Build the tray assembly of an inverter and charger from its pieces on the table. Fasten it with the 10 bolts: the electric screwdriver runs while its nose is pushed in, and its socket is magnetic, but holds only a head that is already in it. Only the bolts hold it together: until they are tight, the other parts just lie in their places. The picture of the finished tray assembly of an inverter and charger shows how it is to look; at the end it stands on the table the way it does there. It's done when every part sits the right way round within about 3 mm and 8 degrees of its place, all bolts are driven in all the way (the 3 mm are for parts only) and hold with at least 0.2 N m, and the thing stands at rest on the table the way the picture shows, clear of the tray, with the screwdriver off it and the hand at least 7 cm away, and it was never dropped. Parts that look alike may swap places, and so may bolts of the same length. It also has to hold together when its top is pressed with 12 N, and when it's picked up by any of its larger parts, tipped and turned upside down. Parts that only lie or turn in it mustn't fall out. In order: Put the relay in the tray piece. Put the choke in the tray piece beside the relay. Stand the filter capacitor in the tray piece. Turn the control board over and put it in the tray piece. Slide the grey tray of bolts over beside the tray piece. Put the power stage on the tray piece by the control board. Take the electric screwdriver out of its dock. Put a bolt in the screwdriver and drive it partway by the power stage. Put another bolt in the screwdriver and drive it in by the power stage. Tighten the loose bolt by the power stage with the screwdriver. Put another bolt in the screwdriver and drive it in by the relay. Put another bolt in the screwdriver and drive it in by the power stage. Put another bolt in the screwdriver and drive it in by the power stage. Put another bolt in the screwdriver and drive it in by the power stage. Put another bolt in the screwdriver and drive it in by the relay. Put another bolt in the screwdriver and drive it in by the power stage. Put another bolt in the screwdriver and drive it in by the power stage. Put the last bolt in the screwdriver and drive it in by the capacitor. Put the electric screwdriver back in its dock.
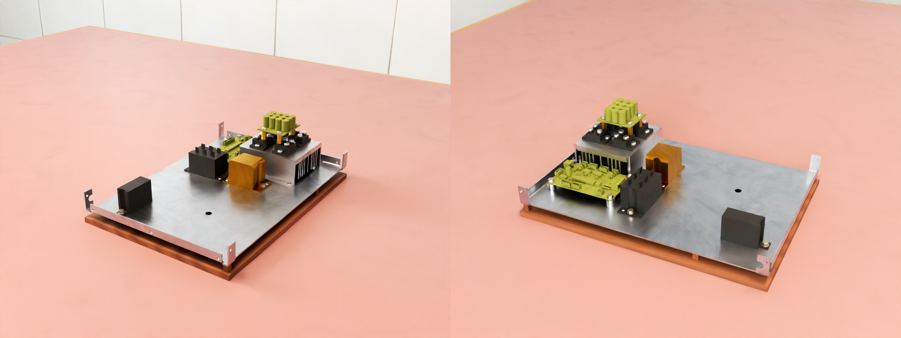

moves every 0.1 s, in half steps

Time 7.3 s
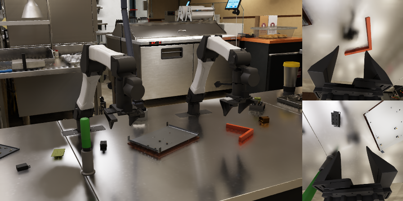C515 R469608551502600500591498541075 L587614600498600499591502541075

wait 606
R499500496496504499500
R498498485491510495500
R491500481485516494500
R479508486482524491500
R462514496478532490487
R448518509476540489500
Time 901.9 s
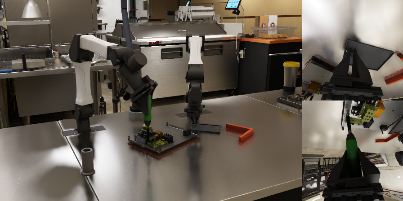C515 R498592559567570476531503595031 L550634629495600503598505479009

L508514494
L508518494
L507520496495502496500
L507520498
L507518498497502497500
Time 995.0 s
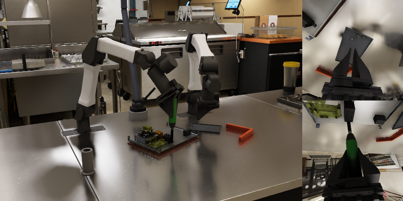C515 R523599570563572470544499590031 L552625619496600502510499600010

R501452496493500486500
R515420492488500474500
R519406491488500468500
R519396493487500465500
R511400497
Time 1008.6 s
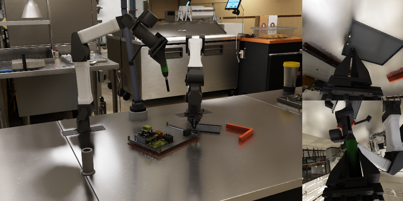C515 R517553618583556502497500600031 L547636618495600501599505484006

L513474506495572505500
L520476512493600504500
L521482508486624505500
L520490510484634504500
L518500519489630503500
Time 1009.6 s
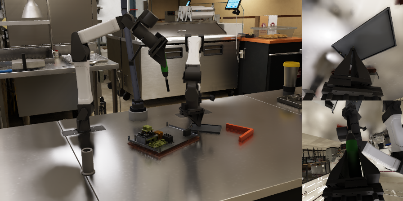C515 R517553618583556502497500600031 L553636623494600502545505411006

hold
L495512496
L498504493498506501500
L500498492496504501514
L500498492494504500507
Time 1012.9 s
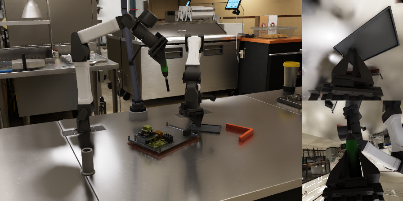C515 R517553618583556502497500600031 L553635625494600504542506409013

L507470496
L507466496497494497500
L508464500495482496500
L507464506495462495500
L507464514498438493500
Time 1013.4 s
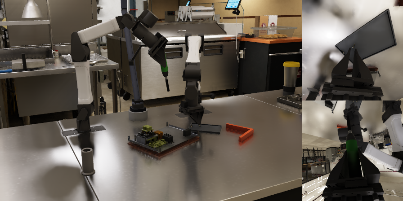C515 R517553618583556502497500600031 L553633625494600503547506412013

L506470531502410492500
L506478545506386491503
L504482553509364490500
L498482551509348490495
L494484546509338490500
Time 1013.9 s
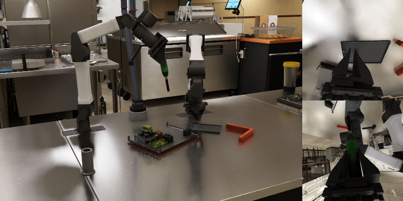C515 R517553618583556502497500600031 L554630630494600503590506458010

L489484541511332489500
L487486532511330491500
L486486521511328491500
L489488511511328491500
L493488504513328491500
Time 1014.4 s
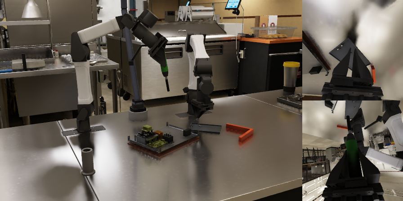C515 R517553618583556502497500600031 L552628633495600501588504547010

L500492494513326491503
L508494488513326491500
L517496482510330492495
L525498478508334492500
L536500468504348493500
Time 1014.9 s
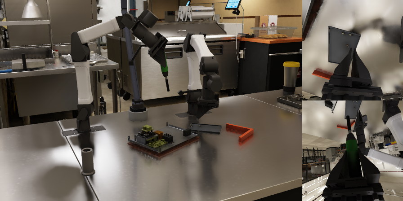C515 R517553618583556502497500600031 L554626628495600501514500599007

L542506462498366493500
L538520469500394494500
L528538481504420495500
L513546489505448497500
L501546496504470499500
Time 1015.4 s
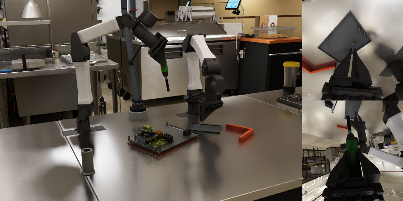C515 R517553618583556502497500600031 L557630625496600501464498593007

L498538499
L496530499502490499500
hold
hold
hold
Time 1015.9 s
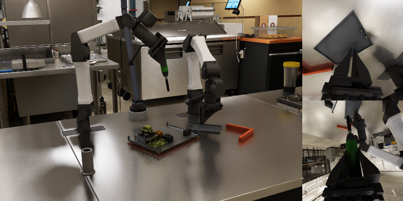C515 R517553618583556502497500600031 L557633625496600501459497591007

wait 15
R490448508
hold
hold
hold
L498508499500506500500
L496500491495518503500
L494496484493530502500
L493496481493536504500
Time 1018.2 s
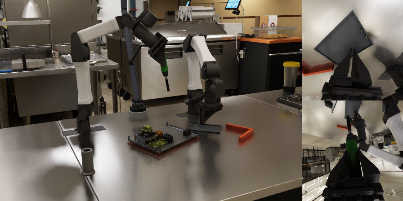C515 R517553618583556502497500600031 L557633625495600501462497593007

L493496479493534504500
hold
L494494478491520502500
hold
hold
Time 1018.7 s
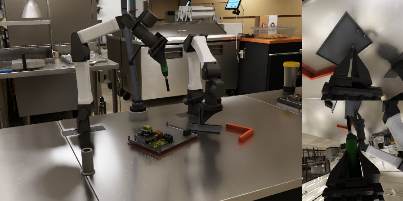C515 R517553618583556502497500600031 L556633625495600502474497597007

L497496481493508502500
hold
hold
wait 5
L496498482
L495504486
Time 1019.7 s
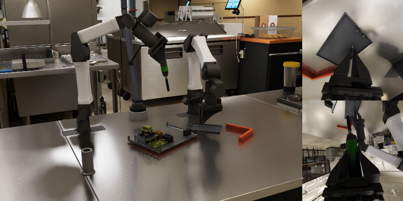C515 R517553618583556502497500600031 L556633625495600501476497597007

L494510490
L493516496
L493518502
L494518500
L495512495
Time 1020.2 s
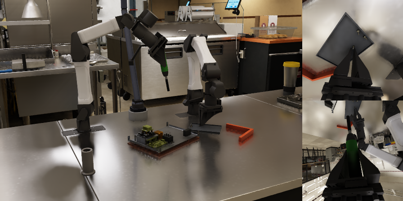C515 R517553618583556502497500600031 L556635625495600500476498597007

L500508485
L500508484
L500508484
L501504482
hold
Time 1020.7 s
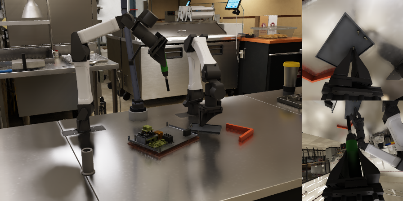C515 R517553618583556502497500600031 L556636624495600501476498597007

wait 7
L500504485
L497506489
L498508493
L497508495495502503493
L497508497
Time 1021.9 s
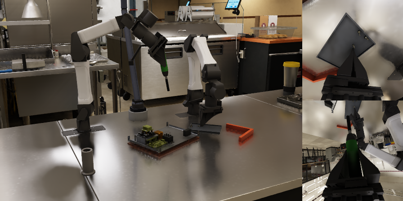C515 R517553618583556502497500600031 L557636624495600500477499597000

hold
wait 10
L499502498498500501500
L500496494498500499514
L500496494498500499510
hold
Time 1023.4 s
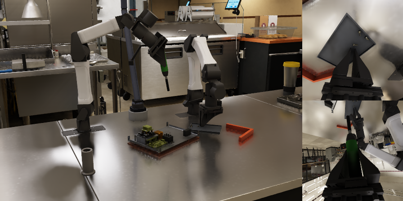C515 R517553618583556502497500600031 L557635624495600500477499597010

L501496496
L501494496
L502488494
L502482494496500499500
L502478494
L502474494
L502470494496500499500
L502468494
L505468495
L511470499497502497500
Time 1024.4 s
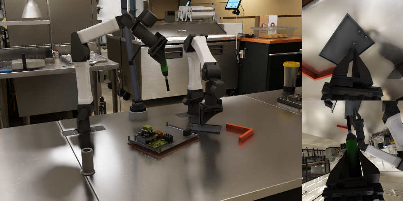C515 R517553618583556502497500600031 L557633624495600499477499597010

L515472500497500495500
L518480503499498496500
L516498509503494497500
L513514514507494498500
L505518514
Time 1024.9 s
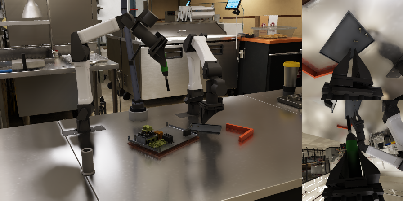C515 R517553618583556502497500600031 L558632624496600500475499597010

L498518514507500498500
hold
hold
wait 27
L502508509505508497500
L499500512502530499500
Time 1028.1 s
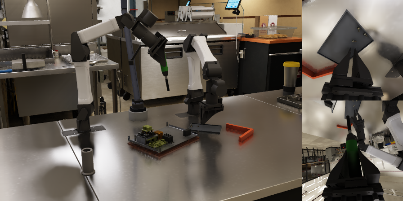C515 R517552618583556502497500600031 L558633625495600501475498597010

L492492514502558501500
L484484514499590504500
L477478508496620505500
L477472500494644507500
L481472495492660506503
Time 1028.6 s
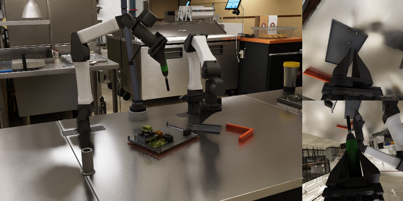C515 R517552618583556502497500600031 L555631626495600501518500598010

L486476490492666506500
L492480483492662506496
L494486476491650504500
L494498476493630504500
L493518488495602503500
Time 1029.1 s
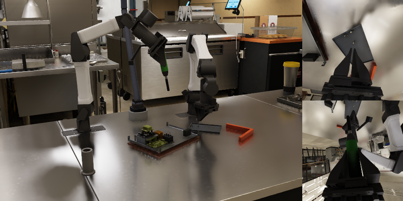C515 R517552618583556502497500600031 L553628621495600499586505551007

L494532500499572504500
L494540507501546504500
L494540509501528504500
L493536511503516505500
L492528508
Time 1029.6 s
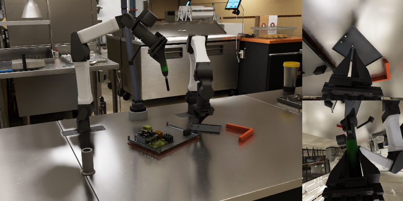C515 R517552618583556502497500600031 L553632622495600501597505524007

hold
L490516499501506504500
hold
hold
hold
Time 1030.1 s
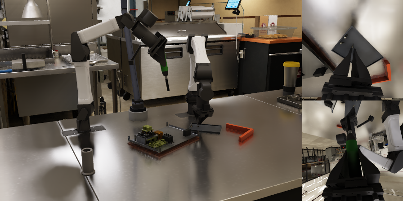C515 R517552618583556502497500600031 L552633622495600501597505523007

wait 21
L490508506
L489506511
L487504519
L485502523
L485498523
L488492515
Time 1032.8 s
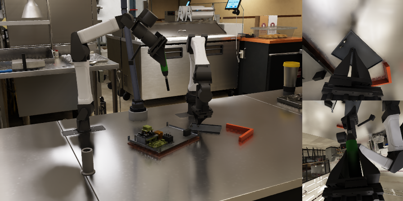C515 R517552618583556502497500600031 L552634625495600504597504522007

hold
L490492508
hold
L490498508
L488504505497502503500
L489510501
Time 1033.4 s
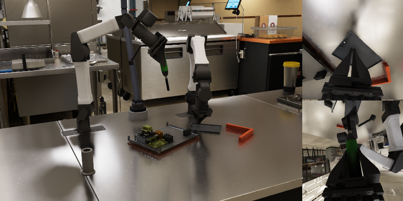C515 R517552618583556502497500600031 L552633625495600503597505522007

L490516499
L493520496
L493522496
L492524498
L494522500499500504500
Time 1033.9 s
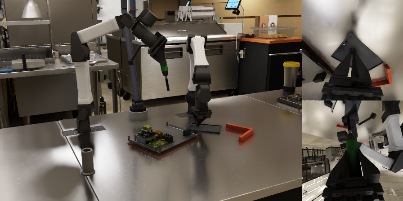C515 R517552618583556502497500600031 L551635626495600502597505522007

L494518500
hold
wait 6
L492514500501502504493
hold
hold
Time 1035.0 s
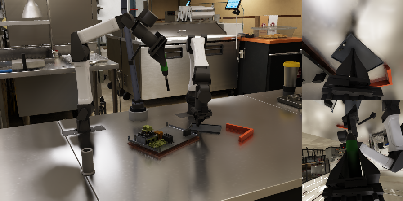C515 R517552618583556502497500600031 L552636626495600502598505522001

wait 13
L494512500
L498498499499512504500
L502480499495528503500
L507470496493556504500
L511466491489584503500
L513472483484612504500
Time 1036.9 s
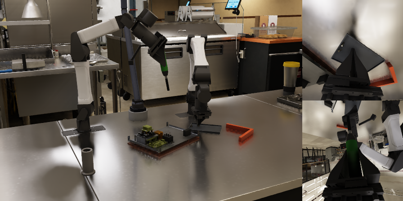C515 R517552618583555502497500600031 L553635626495600502600505507001

L512484478482636505500
L512494480482648504500
L510498480484656504500
L507498483484648504500
L506502487484632504500
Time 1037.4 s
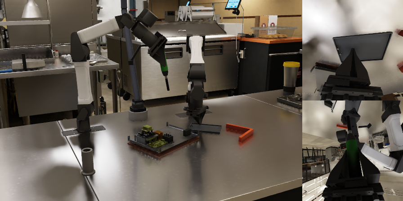C515 R517552618583555502497500600031 L555634624494600499577504437001

L502506492489604503500
L498510493491576504500
L495518496497550503500
L496524501501532504500
L495522503503520505500
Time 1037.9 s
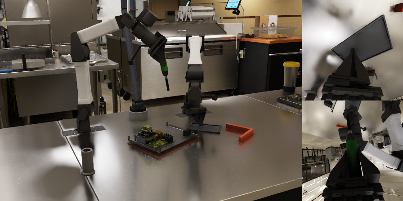C515 R517552618583555502497500600031 L556635624494600501544503410001

hold
L496510499501506502500
L501502496498502499515
L503498497498500499508
hold
